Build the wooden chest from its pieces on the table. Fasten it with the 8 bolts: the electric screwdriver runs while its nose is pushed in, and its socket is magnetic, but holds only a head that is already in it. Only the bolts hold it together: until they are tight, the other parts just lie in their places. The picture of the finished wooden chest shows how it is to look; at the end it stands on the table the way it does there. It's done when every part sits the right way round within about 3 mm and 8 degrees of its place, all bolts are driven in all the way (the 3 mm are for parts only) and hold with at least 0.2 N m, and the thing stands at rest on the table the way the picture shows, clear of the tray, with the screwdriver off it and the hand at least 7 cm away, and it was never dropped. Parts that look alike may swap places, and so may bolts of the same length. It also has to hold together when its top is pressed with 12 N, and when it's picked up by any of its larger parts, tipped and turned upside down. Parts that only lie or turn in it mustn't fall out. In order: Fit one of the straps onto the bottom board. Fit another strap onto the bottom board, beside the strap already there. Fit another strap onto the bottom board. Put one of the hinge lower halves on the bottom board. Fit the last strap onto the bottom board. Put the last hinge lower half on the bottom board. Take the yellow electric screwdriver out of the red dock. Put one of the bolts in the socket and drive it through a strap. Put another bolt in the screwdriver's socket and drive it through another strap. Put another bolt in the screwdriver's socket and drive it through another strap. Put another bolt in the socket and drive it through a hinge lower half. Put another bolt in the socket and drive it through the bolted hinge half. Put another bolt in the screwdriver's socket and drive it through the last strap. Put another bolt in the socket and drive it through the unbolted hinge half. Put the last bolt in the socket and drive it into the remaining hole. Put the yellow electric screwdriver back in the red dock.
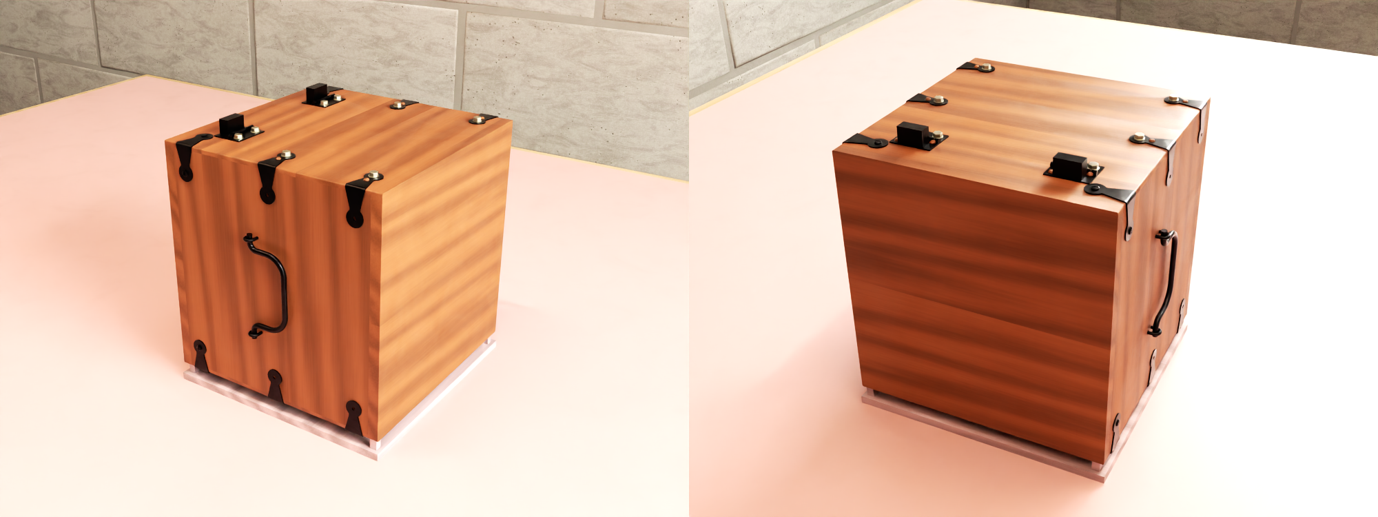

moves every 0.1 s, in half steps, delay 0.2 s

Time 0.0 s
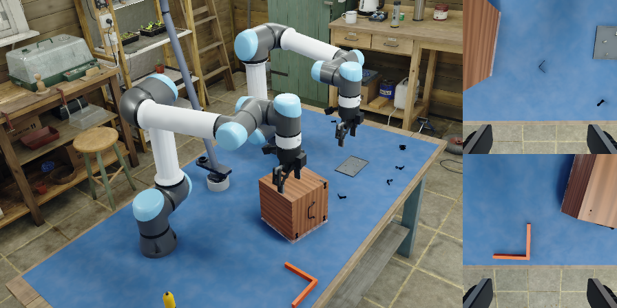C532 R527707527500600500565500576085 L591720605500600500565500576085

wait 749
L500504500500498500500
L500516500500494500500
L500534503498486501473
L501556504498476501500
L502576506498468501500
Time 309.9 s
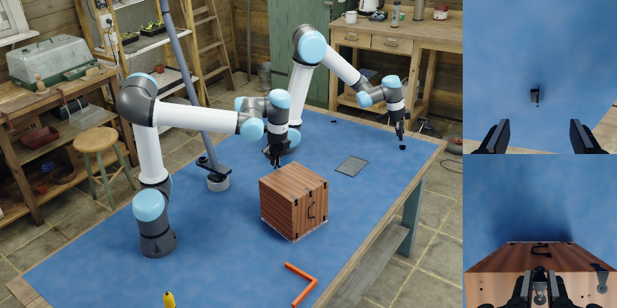C532 R521733599492599511581500558014 L677773693526597498534493594058

R500520497
R502514499499500498500
R502508499
R500504500
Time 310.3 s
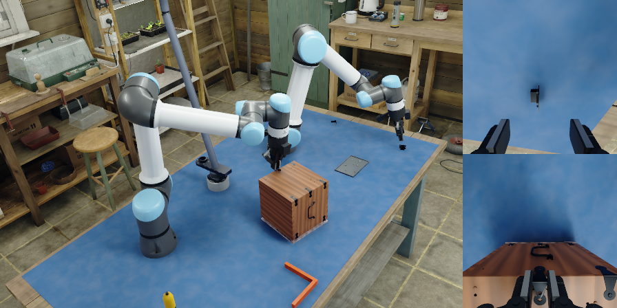C532 R521737598492599511581500558014 L677773693526597498534493594058

R500502500
hold
hold
hold
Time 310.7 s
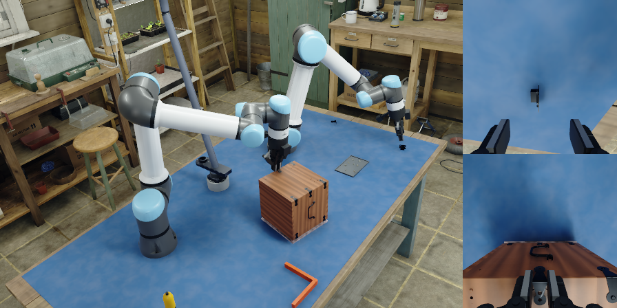C532 R521738598493599511581500558014 L677773693526597498534493594058

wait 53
R501502502500502500514
R501502502500502500508
R500502500500500500500
hold
hold
hold
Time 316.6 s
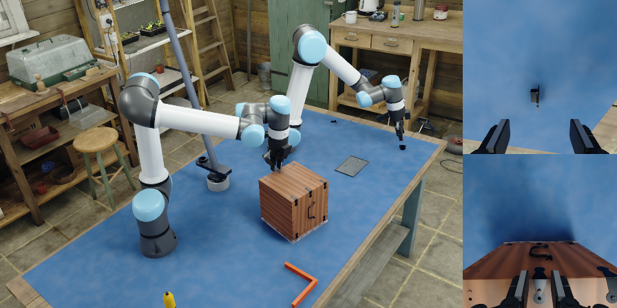C532 R521738598493599511582500558023 L677773693526597498534493594058

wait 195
L500500500500500500460
L502508499499500498460
L504518499499500498460
L509530498500500500482
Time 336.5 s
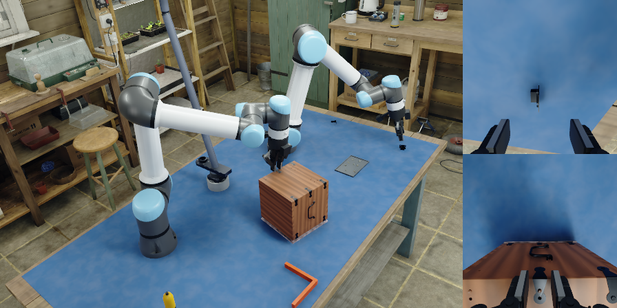C532 R521738598493599511582500558022 L677773693526597498534493594057

L510538497500502500500
L509540498
L507534500
L507524500
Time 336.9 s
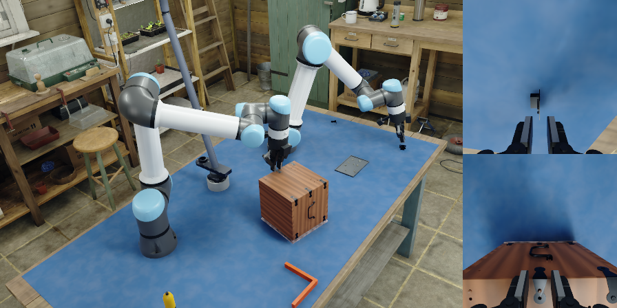C532 R521738598493599511582500558023 L678779692526596497535493593014

L504514499
hold
hold
L500500500500500500486
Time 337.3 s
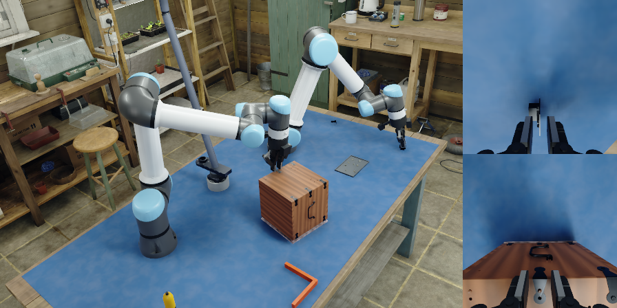C532 R521738598493599511582500558022 L680785692526596497535493593014

hold
hold
hold
hold
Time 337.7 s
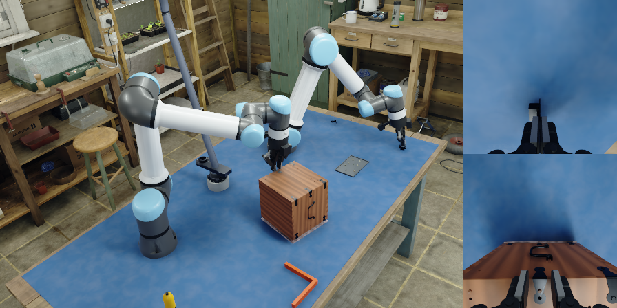C532 R521738598493599511582500558022 L680785692526596497535493593000

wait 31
L502496499
L502488499
L492476493502502503500
L482466486505506506500
L465458474511512514500
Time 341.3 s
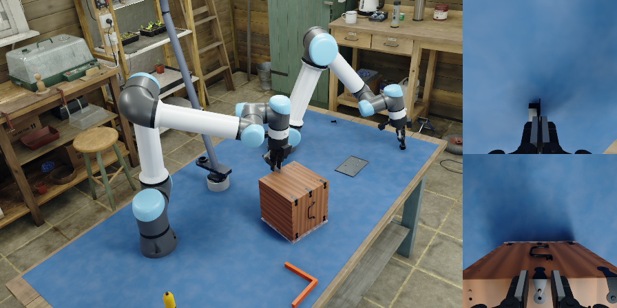C532 R521738598493599511582500558023 L680784692526596497535493593000

L448454462516518521500
L435450451518522527500
L427448445519526531500
L424448440518528534500
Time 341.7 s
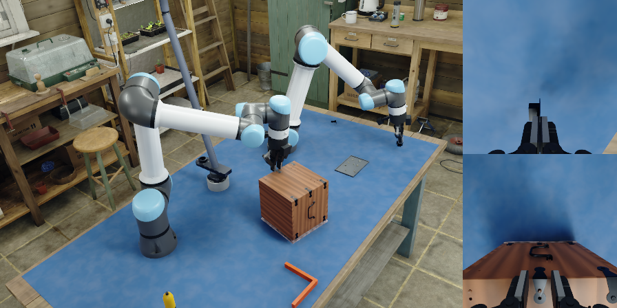C532 R521738598493599511582500558022 L673775687518598502544490589000

L422450441517526535500
L422450441515526536500
L419452441514526537500
L421452442511526537500
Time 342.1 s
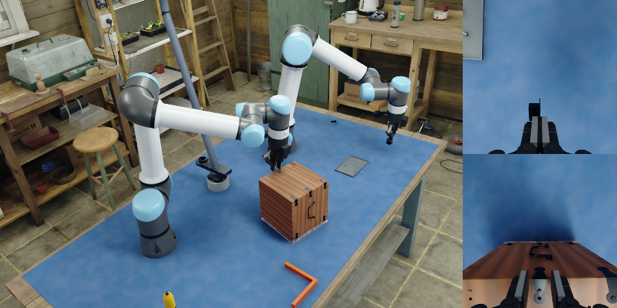C532 R521738598493599511582500558022 L657764675497599514562491578000

L422450441509526538500
R500496500 L423450443509526541500
R500490500 L422448441507524542500
R505476504 L422448441504522542500
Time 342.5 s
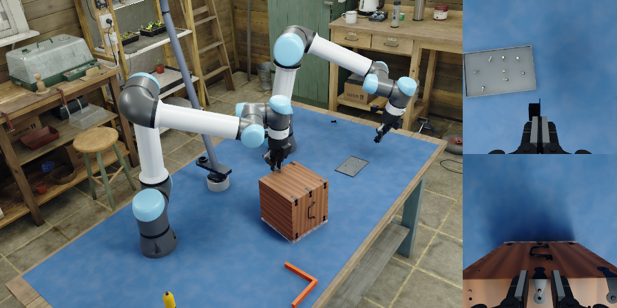C532 R521738598493599511582500558022 L640754662477594525577502563000

R512464506502498496506 L423448443503522543500
R530452512501496489500 L423450443503520543500
R549446521504496482500 L422450441501520544500
R566442530506494478500 L422450441500518546500
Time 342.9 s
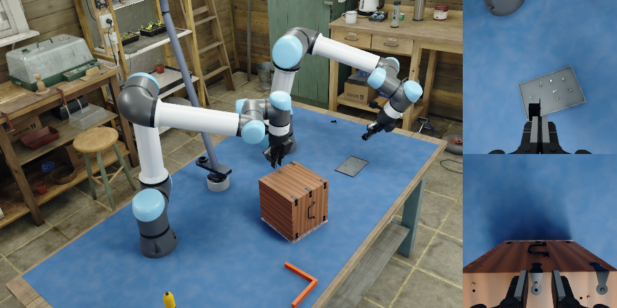C532 R523733599494599511581498558030 L623742650456583535584524549000

R580442535507490472500 L424450440500516546500
R586444537506490468500 L424450440498516547500
R586444540506490468500 L424450440495514546500
R586442540504490466500 L424450440495512546500
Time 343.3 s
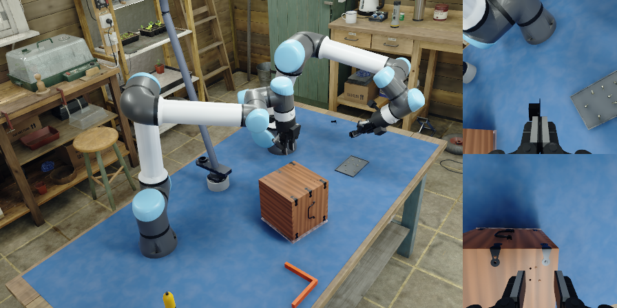C532 R536721605509599514577484562028 L606731637439567543579549537000

R589442537506492465500 L425450442495510546500
R581448534504492466500 L431454447496508544500
R570456529502492470500 L439460453495506539500
R554472524501496479500 L456470466495502529500
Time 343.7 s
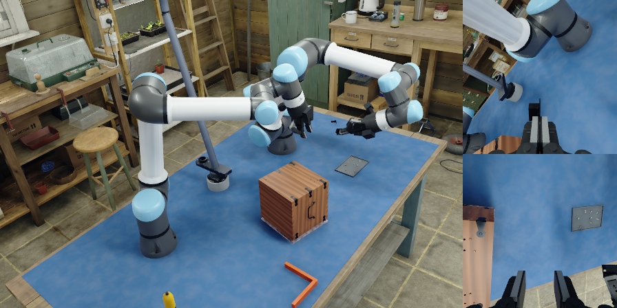C532 R555708613531593519566465566028 L590720625426546548563573526000

R538490516502498486500 L475482477497500520500
R526510511 L487492487
R519524508
R516530508
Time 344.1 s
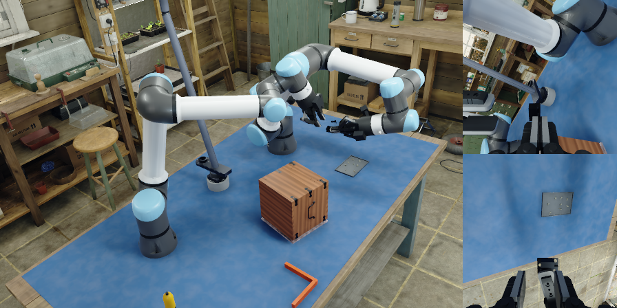C532 R567702618544587521557455568028 L580713617419532549547586522000

R513532507
R510524507
R509518506
hold
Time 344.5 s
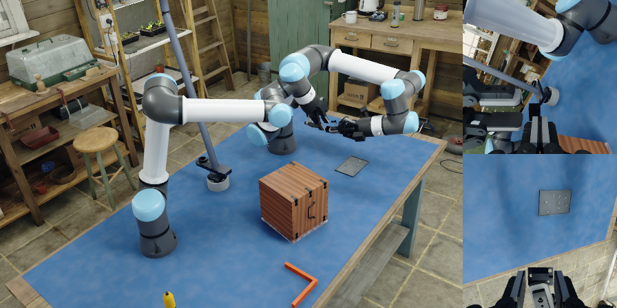C532 R571708620545587522557454568028 L579713617418531549546586522000

R502504499
hold
R500500500
hold
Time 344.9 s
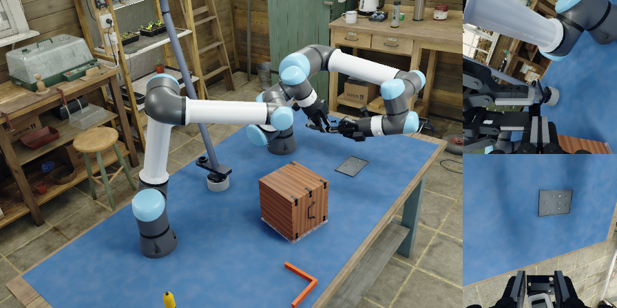C532 R572710621545587522557454568028 L579713617418531549546586522000

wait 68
R500502500500500500481
hold
hold
hold
hold
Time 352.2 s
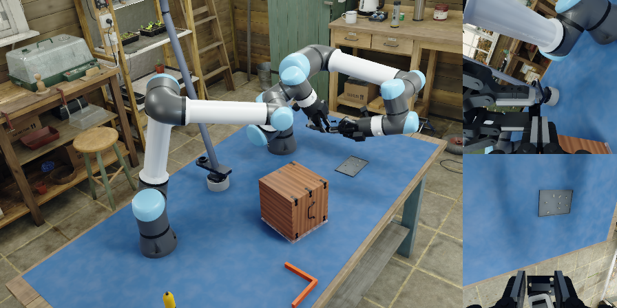C532 R572711621545587522557454568028 L579713617419531549546586522000

hold
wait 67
L500500500500500500514
L500500500500500500507
hold
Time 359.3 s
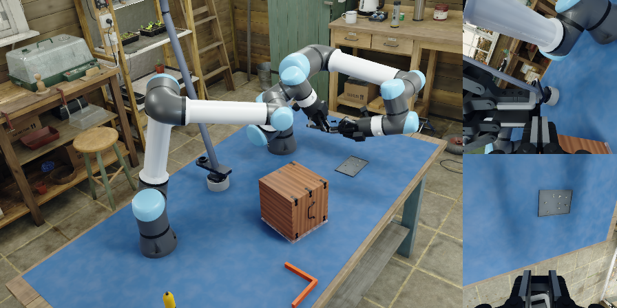C532 R572710621545587522556453568017 L579713616418531549546586522000

hold
hold
hold
hold
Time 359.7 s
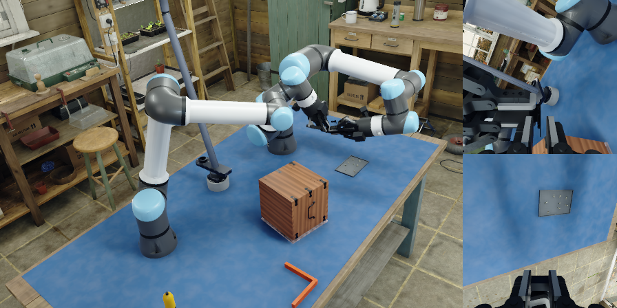C532 R572710621545587522557454568017 L579713616418531549546586522013

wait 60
R498500501 L503498498
R494502502 L508496494
R490506500501504502500 L519492488
R485508497505512506500 L531490484502498499540
R482510483508526514500 L536496495505492494540
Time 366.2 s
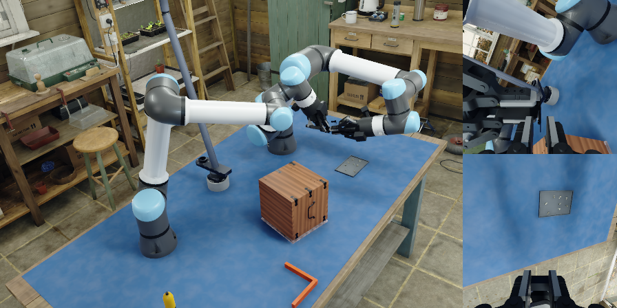C532 R571711621545587522557454568017 L581712616418531549546586522013

R482514466513540520500 L534502512510486487540
R482516453516552528500 L529514538519474478512
R483516445516560531500 L521526564525464471500
R482516441514564532500 L515534582530456464500
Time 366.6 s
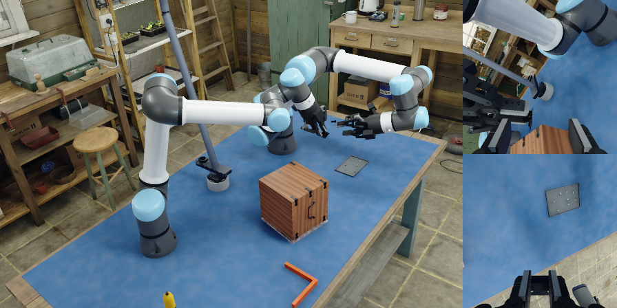C532 R567714616540590519576457549017 L588712616417534544550581531058

R483516442513564530500 L510538588534452462500
R485516441509566528500 L511538590534448462500
R483518442508568527500 L513536589533448464500
R485516441505568526500 L511536590536448468500
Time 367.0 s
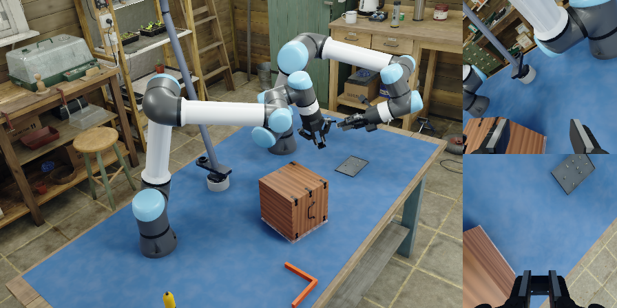C532 R564717603526596513596474502017 L591720634415547525551556565058

R485516444503568528500 L511536590535448470500
R485516441499568526500 L511536590535446473500
R485518441498568524500 L513536589535444473500
R485522448497560520500 L513536586536444475500
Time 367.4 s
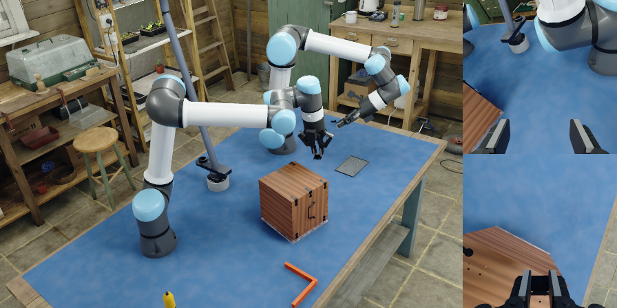C532 R560721591512599507587493452017 L593728654421561506526526593058

R488526459497548515500 L513534586536442478500
R494530472496532511500 L513534586535442480500
R496534485498518507500 L513534583535442483500
R499526496 L515534582533442484500
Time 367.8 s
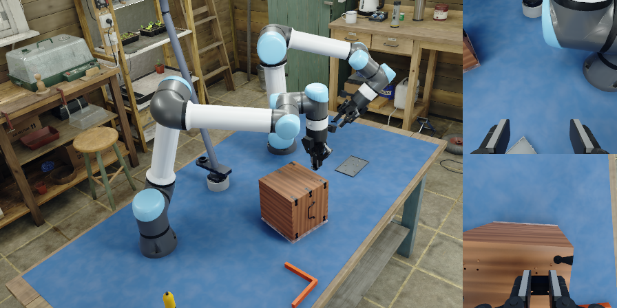C532 R557726580500600503561502421017 L596736673432573490484498599058

R499516498 L516534583532440486500
R500508500 L514534585533438487500
L514534585531438488500
L513532583530438490500
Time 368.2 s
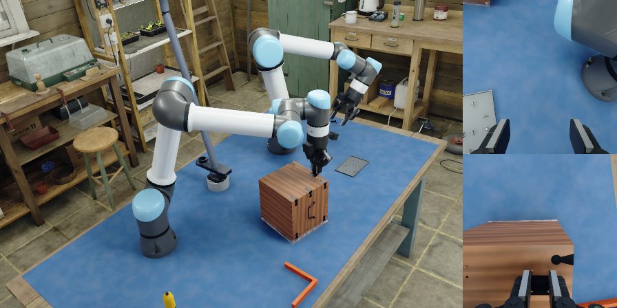C532 R557731579499600502557503418017 L599744691447582481441480578058

L512532584530436490500
L512532584528436491500
L512532584528436494500
L513530583528436494500
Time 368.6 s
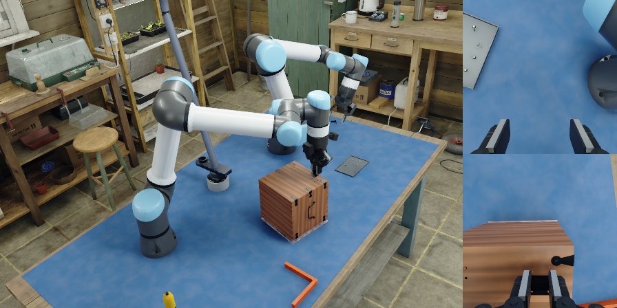C532 R557731579499600502557503418017 L601752709463590477411472535058

L512530584527434492500
L513530583524434492500
L514532580522434493500
L514532580524434495500
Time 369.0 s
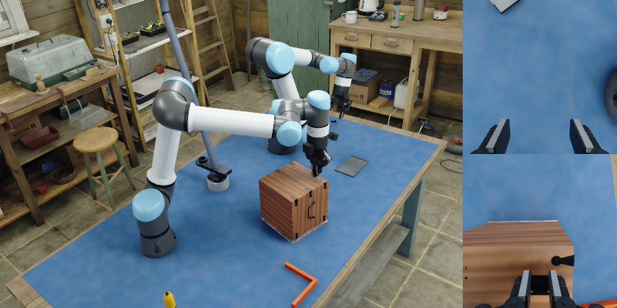C532 R557731579499600502557502418017 L604759727478595479405475483058

L512530581522432493500
L513528583520432493500
L513530583520432493500
L513532583520434493500
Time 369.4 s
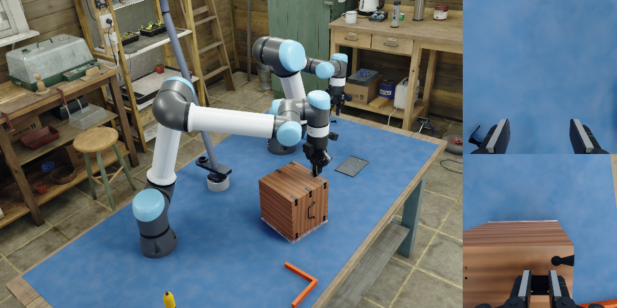C532 R557731579499600502557502418017 L606766744492599486426484435058

L512532581520434493500
L510530576517438492500
L509524564515448493500
L508518547512462493500
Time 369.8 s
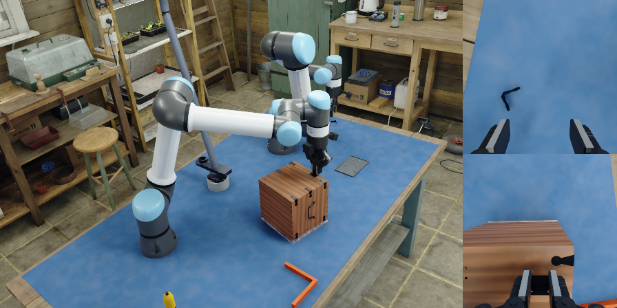C532 R557731579499600502557502418017 L609773762501600497467497406058

L506510528508476494500
L504504515505488496500
hold
L501500502
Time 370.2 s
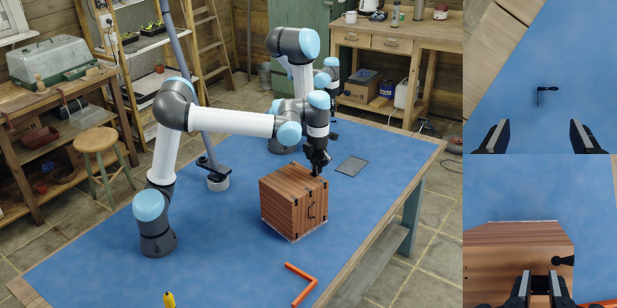C532 R557731579499600502557502418017 L610776770505600504493504400058

hold
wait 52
R500504500
R500510500
R500518500
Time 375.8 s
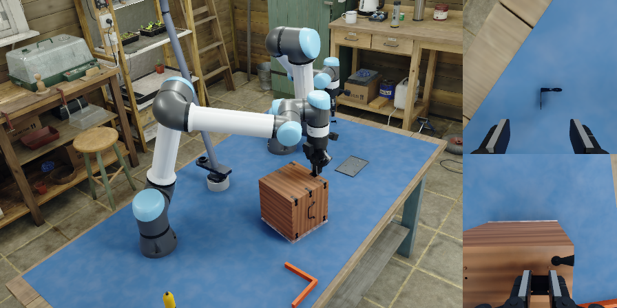C532 R557731579499600502557502418017 L610776771505600505493505400058

R500522500
R500518500499500498500
R500512500
R500506500
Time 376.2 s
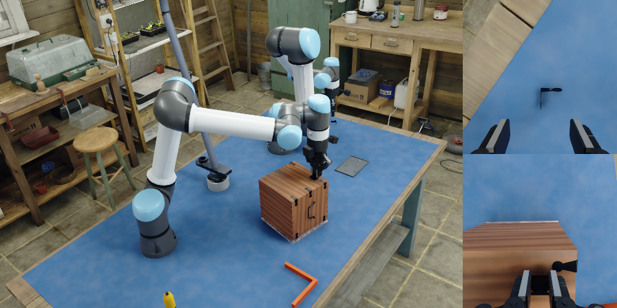C532 R557735579499600502557502418017 L610776771505600505493505400058

hold
R500500500
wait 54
R500502500
R500506500
R500508500
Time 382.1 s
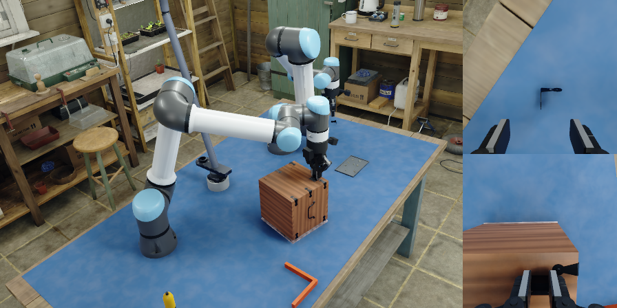C532 R557736579499600502557502418017 L610776771505600505493505400058

R500506500
R500506500
hold
R500504500
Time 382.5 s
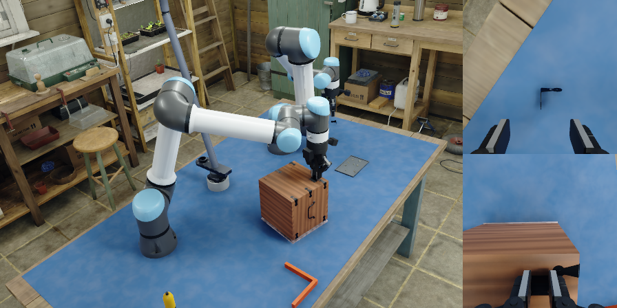C532 R557737579499600502557502418017 L610776771505600505493505400058

hold
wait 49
R500504500500500500514
R500504500500500500511
hold
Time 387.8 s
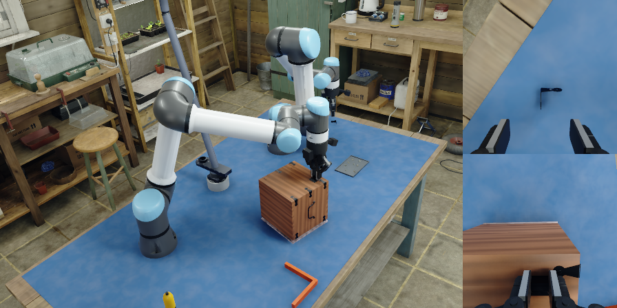C532 R557737579499600501557502418017 L610776771505600505493505400058

hold
hold
hold
hold
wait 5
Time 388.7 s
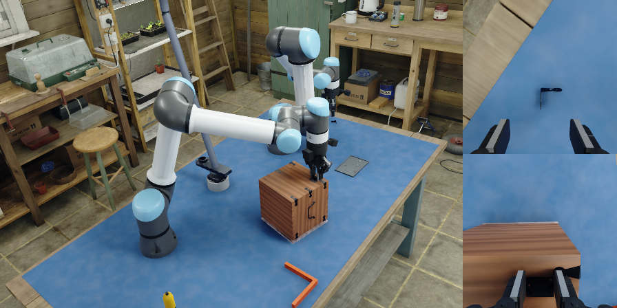C532 R557738579499600501557502418028 L610776771505600505493505400058

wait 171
L500502500500500500460
L500510500500500500460
L500520500500500500469
L500532500
L500540500
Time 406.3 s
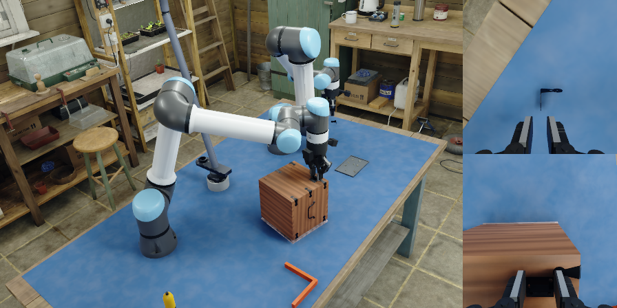C532 R557738579499600501557502418028 L610778771505600505493505400013

L501540502
L501534502
L503522500
L503512500
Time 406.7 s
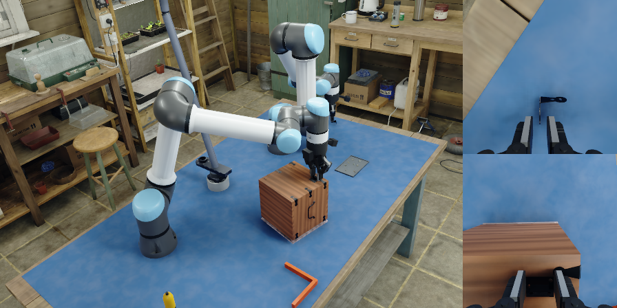C532 R557738579499600501557502418028 L610786771505600504493505400014

L500506500
hold
hold
L500500500499500498486
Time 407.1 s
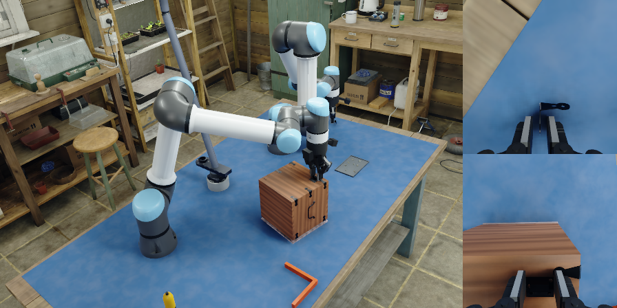C532 R557738579499600501557502418028 L610788771505600505493505400014

hold
hold
hold
hold
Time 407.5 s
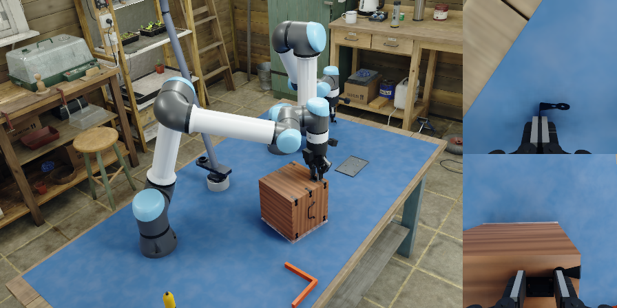C532 R557738579499600501557502418028 L610788771506600504493505400000

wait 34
L500498500
L500494500
L502486499
L502470493498502501500
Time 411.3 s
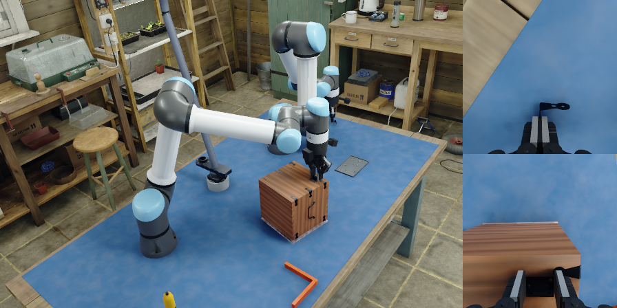C532 R557738579499600501557502418028 L610788771505600504493505400000

L503454485497506500500
L508436474496512501500
L512422460493516500500
L514416449490520500500
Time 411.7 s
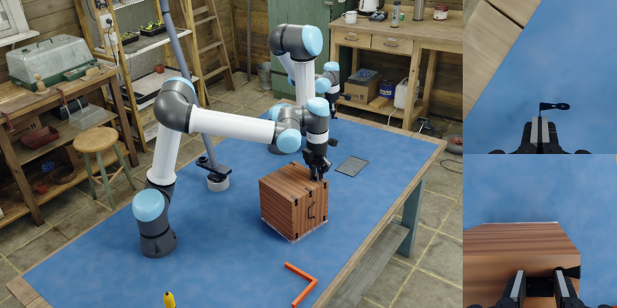C532 R557738579499600501557501418028 L611780769506600503490504401000

L516416442490524500500
L514414436490524500500
L510418431487524500500
L509420430487524500500
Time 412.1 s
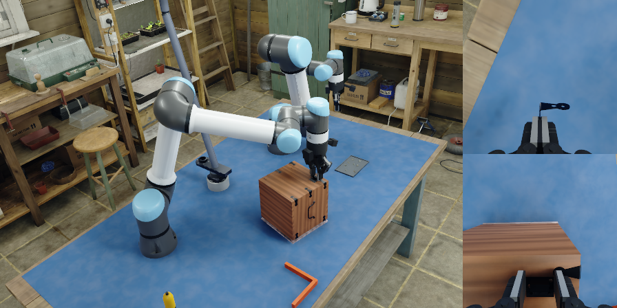C532 R557738579499600501557501418028 L614762757506600497474499403000

L510422427489524499500
L506426422489524499500
L504430419488524497500
L502432418488524497500
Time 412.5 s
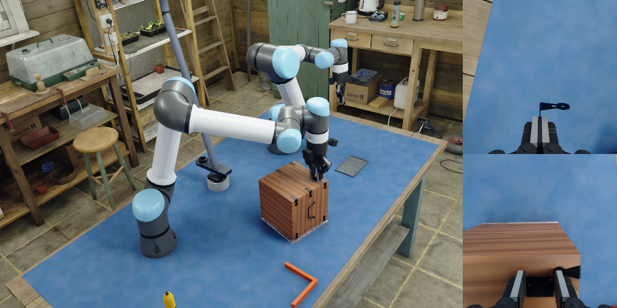C532 R557738579499600501557501418028 L616745742506599489458493410000

L502434413488522497500
L496440410489524496500
L494444406489524496500
L493448405488524494500
